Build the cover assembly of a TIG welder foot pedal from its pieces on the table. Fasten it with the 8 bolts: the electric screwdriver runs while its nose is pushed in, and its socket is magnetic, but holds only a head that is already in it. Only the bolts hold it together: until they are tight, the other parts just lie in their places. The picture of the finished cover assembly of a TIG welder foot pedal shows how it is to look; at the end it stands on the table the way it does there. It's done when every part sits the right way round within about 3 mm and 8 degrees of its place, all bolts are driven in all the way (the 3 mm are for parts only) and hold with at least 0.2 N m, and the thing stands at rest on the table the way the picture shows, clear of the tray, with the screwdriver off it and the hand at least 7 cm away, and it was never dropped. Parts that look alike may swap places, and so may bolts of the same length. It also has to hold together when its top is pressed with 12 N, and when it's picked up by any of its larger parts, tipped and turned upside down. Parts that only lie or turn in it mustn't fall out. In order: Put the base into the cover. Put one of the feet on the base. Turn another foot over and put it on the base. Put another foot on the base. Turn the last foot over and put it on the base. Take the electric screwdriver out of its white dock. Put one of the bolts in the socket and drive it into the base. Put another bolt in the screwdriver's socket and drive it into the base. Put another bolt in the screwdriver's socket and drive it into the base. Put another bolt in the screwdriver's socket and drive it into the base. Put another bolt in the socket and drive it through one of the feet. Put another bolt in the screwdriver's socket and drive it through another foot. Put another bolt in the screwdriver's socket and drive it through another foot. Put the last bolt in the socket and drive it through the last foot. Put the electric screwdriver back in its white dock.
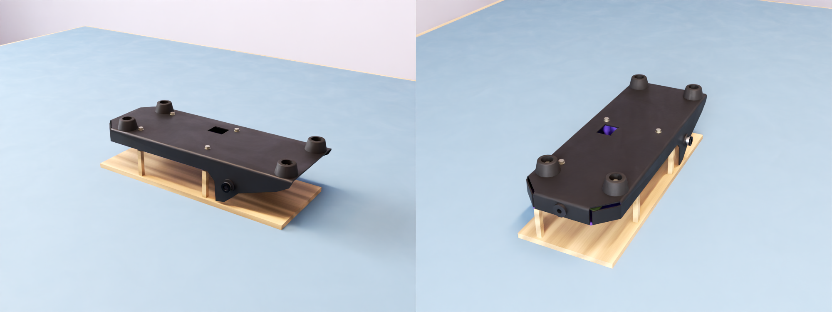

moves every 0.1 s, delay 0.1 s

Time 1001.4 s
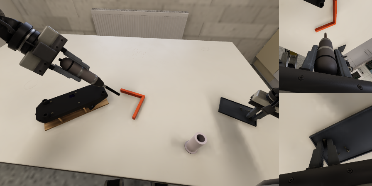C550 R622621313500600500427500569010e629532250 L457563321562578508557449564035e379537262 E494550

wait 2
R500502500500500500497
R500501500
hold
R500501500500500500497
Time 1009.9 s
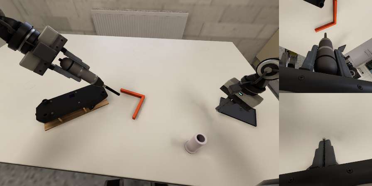C550 R574609317472596497450488586002e626541259 L457563321562578508557449564035e379537262 E494550

R448497504498506507500e488527519
R448496504498506507500
R448497504497506507500
R448497504497506507500 L500498500
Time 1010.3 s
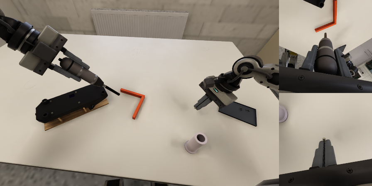C550 R554607319463593496458487590002e620552268 L457563321562578508557449565035e379537262 E494550

R448497504497506507500
R448496504497505506500
R448496504497505506500
R448496504496506507500
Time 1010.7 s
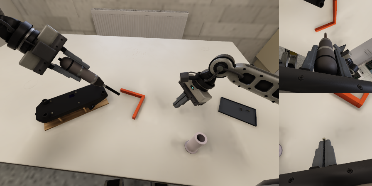C550 R532606321455589495467488594002e610562278 L457563321562578508557449565035e379537262 E494550

R448496504496506507500
R448495504496506507500
R449494504496506507500
R450493504496506508500 L500499500500500499500
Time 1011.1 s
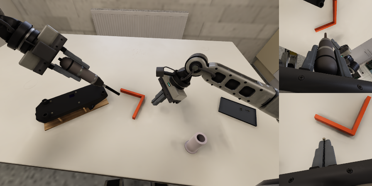C550 R509604322445584494476492597002e596569286 L457563321562578508557449565035e379537262 E494550

R450492503495506508500
R456490503495506508500
R463488502495505507500
R475488501497504505500
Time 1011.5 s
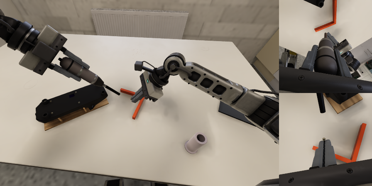C550 R488600324435576493486498599002e584573292 L457563321562578508556448565035e379537262 E494550

R485489500498502503500
R493493499
hold
R500499500
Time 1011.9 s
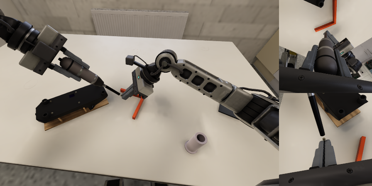C550 R483597324433574492488499599002e581573293 L457563321562578508556448565035e379537262 E494550

hold
hold
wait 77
L500500500501502500500
L501502500506507501500
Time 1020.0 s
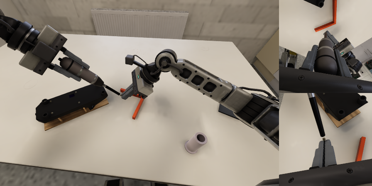C550 R483596324433574492488499599002e581573293 L457563321562578508557448564035e379537262 E494550

L502503500511512501500
L502502499513515501500
L501501499512516501500
L501501499512515501500
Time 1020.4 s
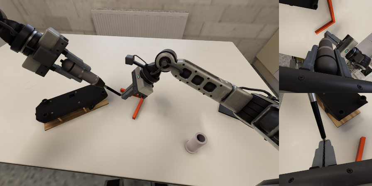C550 R483596324433574492488499599002e581573293 L458564320562578508569441541035e379538262 E494550

L501501500513515501500
L501501499513515501500
L500501500512515501500
L500501500512515501500
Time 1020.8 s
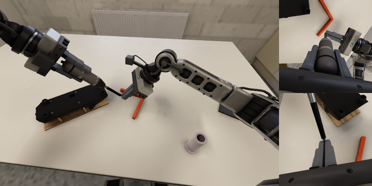C550 R484597324433574492488499599002e581573293 L458565320563577509577437510035e379539261 E494550

L500500500512515501500
L501500500513515501500
L502500500513515501500
L501500499512515501500
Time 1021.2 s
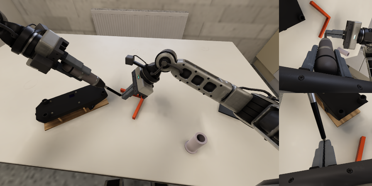C550 R484597324433574493488499599002e581573293 L458565321563577509577439484035e379540261 E494550

L501500499512515501500
L500500498512516501500
L500501499513516501500
L500501499512515501500
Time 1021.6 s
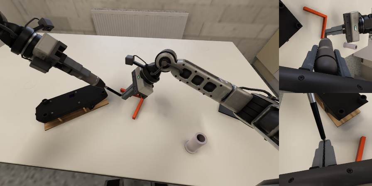C550 R484597324433574492488499599002e581573293 L458565320564577509570447453035e379541261 E494550

L500501500512515501500
L500501500512515501500
L500501500512515501500
L500500500512515501500
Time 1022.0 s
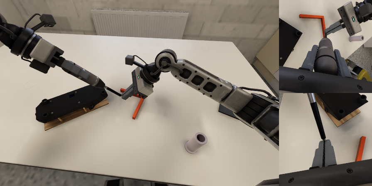C550 R484597324433574492488499599002e581573293 L457565320564576509560457432035e379542261 E494550

L500500500512516501500
L501501500512516501500
L501501500511513501500
L501500500506508500500
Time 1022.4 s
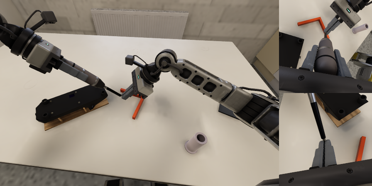C550 R484597324433574492488499599002e581573293 L457566320565576508544472415035e379544261 E494550

L501500500502503500500
hold
hold
Le506517503
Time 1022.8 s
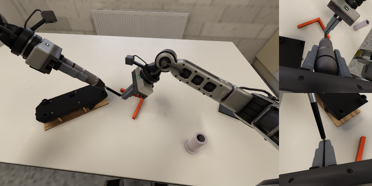C550 R484597324433574492488499599002e581573293 L457565321565576508542474413035e380544261 E494550

hold
hold
hold
hold
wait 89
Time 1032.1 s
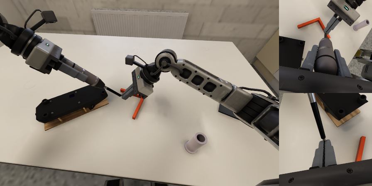C550 R484597324433574492488499599002e581573293 L457566320565576508542474413035e381548262 E494550

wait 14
L499497499
L496493499
L495493499
hold
hold
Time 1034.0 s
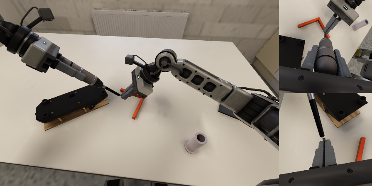C550 R483596324433574492488499599002e581573293 L456564320564576508542474413035e380547261 E494550

hold
hold
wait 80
L502500501496495499500
L505501502491489499500
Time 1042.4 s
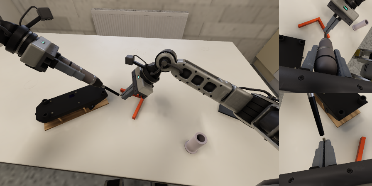C550 R483597324433574492488499599002e581573293 L456564320565576508544472415035e381547261 E494550

L505501502488486498500
L503501501488485498500
L501501500487485498500
L501500500487485499500
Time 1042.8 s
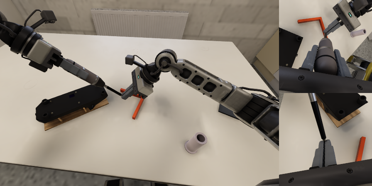C550 R484597324433574492488499599002e581573293 L458565321564576508558458430035e381547262 E494550

L502500500487485498500
L503499500488485498500
L502499500488485498500
L502499499488485498500
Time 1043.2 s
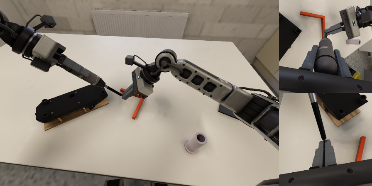C550 R484597324433574492488499599002e581573293 L458565321564576508570446454035e381546263 E494550

L501500499487485498500
L500501498487486498500
L500501499487486498500
L500501500487485498500
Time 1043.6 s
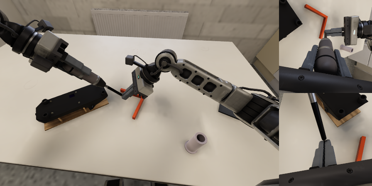C550 R484597324433574492488499599002e581573293 L458565321564576508576438481035e381545262 E494550

L500501501487485499500
L500500501487485499500
L501500501487485498500
L501499501488485498500
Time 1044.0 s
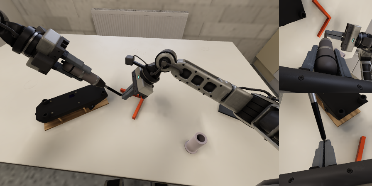C550 R484597324433574492488499599002e581573293 L458565321564577508576436511035e381545262 E494550

L502499501488485498500
L502499500488485498500
L502499500487485498500
L501500500487486498500
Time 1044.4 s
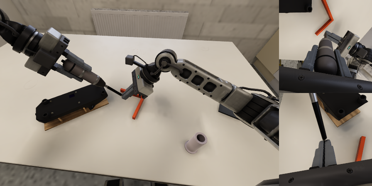C550 R484597324433574492488499599002e581573293 L458565321563577508569439539035e381544263 E494550

L501500500488486498500
L500500500488485498500
L500500500491489498500
hold
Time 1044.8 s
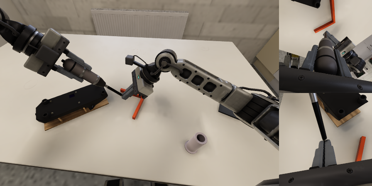C550 R484597324433574492488499599002e581573293 L458565321564577508557447563035e380543263 E494550

L501500500
hold
Le504511502
hold
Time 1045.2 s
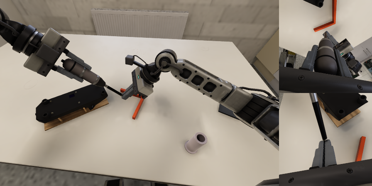C550 R484597324433574492488499599002e581573293 L458565321564577508555448565035e381545263 E494550

hold
hold
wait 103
L500499499
L498496499
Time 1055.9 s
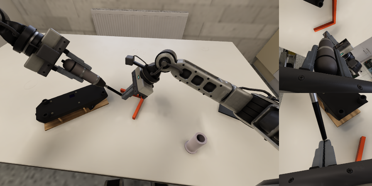C550 R483597324433574492488499599002e581573293 L458565321564577508555448565035e381546263 E494550

L495493499
hold
L498497500500500500500
hold
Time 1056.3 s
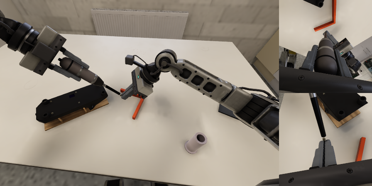C550 R483597324433574492488499599002e581573293 L457563321564577507555448565035e381545263 E494550

hold
hold
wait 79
L501500499503504500500
L502503498509510501500
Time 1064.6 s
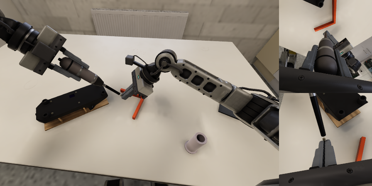C550 R483597324433574492488499599002e581573293 L457563321564577507557447563035e381545263 E494550

L503504498512514501500
L501503499513515501500
L501501500513515501500
L501501500513515501500
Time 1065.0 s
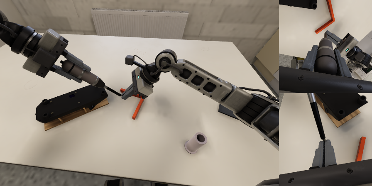C550 R483597324433574492488499599002e581573293 L458565321564577508570438535035e381547262 E494550

L501501499513515501500
L500501498512515501500
L500501499512515501500
L500502500512515501500
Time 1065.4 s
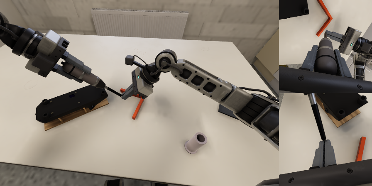C550 R484597324433574492488499599001e581573293 L458566321564576509576435507035e381548262 E494550

L500502501512515501500
L501501501512515501500
L501500501513515501500
L502499500513515501500
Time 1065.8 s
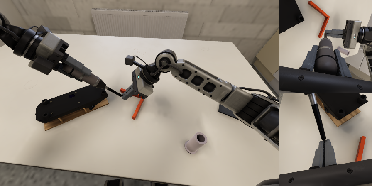C550 R484597324433574493488499599001e581573293 L458566321565576508575438478035e382549262 E494550

L502499499513515501500
L501499498513515501500
L501500498513515500500
L500501499512515500500
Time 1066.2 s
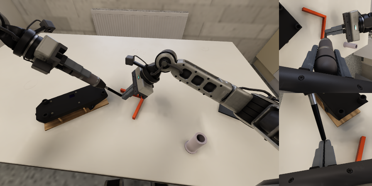C550 R484597324433574492488499599002e581573293 L458566320565576509570445454035e382550262 E494550

L500501499512516501500
L500501499512516501500
L501501500512515501500
L501501500512515501500
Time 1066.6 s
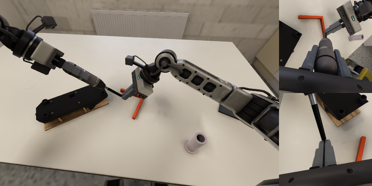C550 R484597324433574492488499599001e581573293 L458566321566575508558457430035e382551261 E494550

L501500500512516501500
L500500500513516501500
L500500500509511501500
L501500499504505500500
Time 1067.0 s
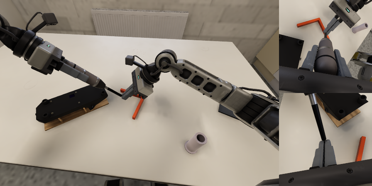C550 R484597324433574492488499599001e581573293 L457566321566575508542472414035e382552262 E494550

hold
hold
hold
Le503506502
hold
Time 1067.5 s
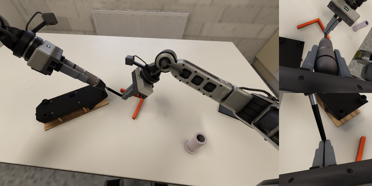C550 R484597324433574492488499599001e581573293 L458566321566575508541473413035e383553262 E494550

hold
L500500500
hold
hold
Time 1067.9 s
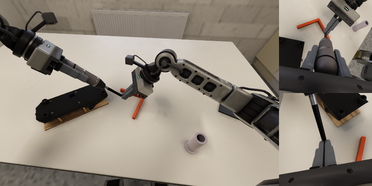C550 R484597324433574492488499599001e581573293 L457566321566575508541473413035e383553262 E494550

hold
hold
hold
hold
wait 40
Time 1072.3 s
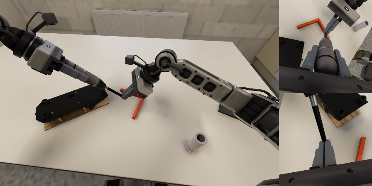C550 R483596324433574492488499599001e581573293 L458566321566575508541473413035e383553262 E494550

hold
hold
hold
hold
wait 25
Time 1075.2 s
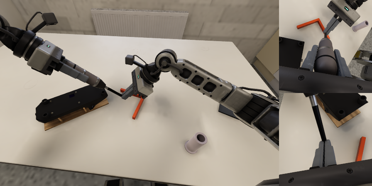C550 R483596324433574492488499599001e581573293 L458566321566575508541473413035e383553262 E494550

hold
hold
hold
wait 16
L500499499499501500500
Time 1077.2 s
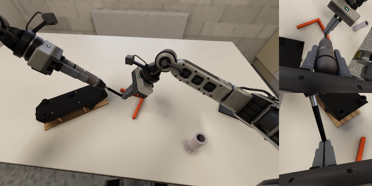C550 R483596324433574492488499599001e581573293 L458566321566575508541473413035e383553262 E494550

hold
hold
hold
hold
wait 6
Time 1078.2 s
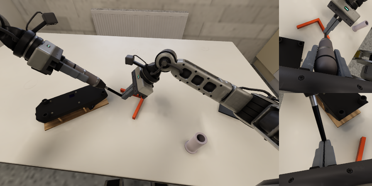C550 R483596324433574492488499599001e581573293 L458566321566575508541473413035e383553262 E494550

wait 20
R500500500500501500514
R500500500500501500508
hold
hold
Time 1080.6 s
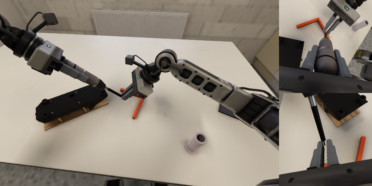C550 R483596324433574493489499599008e581573293 L458566320566575507541472413035e383553262 E494550

hold
hold
hold
hold
hold
hold
hold
hold
L500499500
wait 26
L499497500
L496494500
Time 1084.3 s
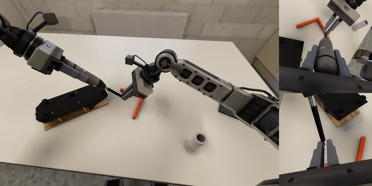C550 R483597324433574493489499599008e581573293 L458566321566575507541472413035e383553262 E494550

L493490499
R499500500 L490487499
R491500502 L487483498500499502500
R481500504 L485480497500499504500
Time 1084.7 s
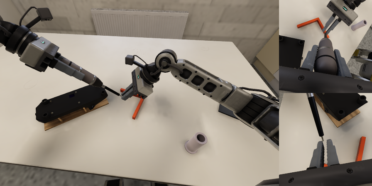C550 R482597324433574493489499599008e580573294 L453561320565576507541472413035e382551262 E494550

R469498506 L480478495500500508500
R460496508 L473477494499500511500
R454494510 L467480492499500512500
R452495510 L466485490499500512500
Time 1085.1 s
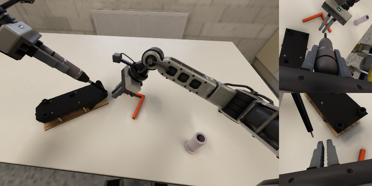C550 R469596327433574492488500599008e565572299 L444553318555583506545477414035e380543262 E494550

R452495510 L466489489499500512500
R452496510 L466491489498500513500e492480489
R453498509 L466494490498500513500e491477486
R456503508e456490500 L467496490499500512500e491480485
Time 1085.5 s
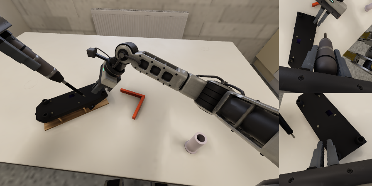C550 R445595332433574492488500599008e545567302 L428550313536593504549485414035e377537258 E494550

R467511506 L467500490499500512500e492485485
R479516504 L468502491499500513500
R491516503 L472505491499500513500e495490488
R498516501 L475510491498500514500
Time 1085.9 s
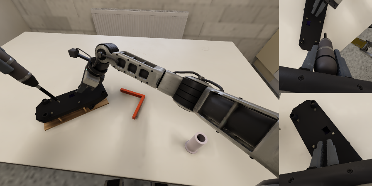C550 R435599333433574492488500599008e534565301 L416550309520598503550492414035e374530252 E494550

R500509500 L482515493498500513500e497495492
R500504500 L491519496499500511500
L498517498500500507500
L500514499499500503500
